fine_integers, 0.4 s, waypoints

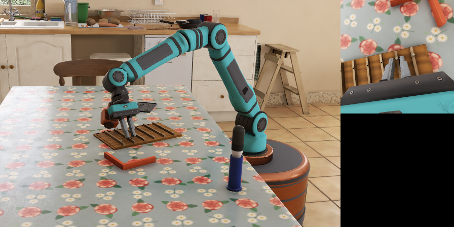R 960 105 794, 7 54 -84, 99 -14 0, 16. Base. Camera 1953 1412 1395, -65 -70 -30, -74 67 3
96038,10548,79387,-20385,-17688,-5977,1592,0,0,0

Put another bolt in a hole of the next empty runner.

96026,10555,79344,-20384,-17698,-5993,1292,-8,-12,-2
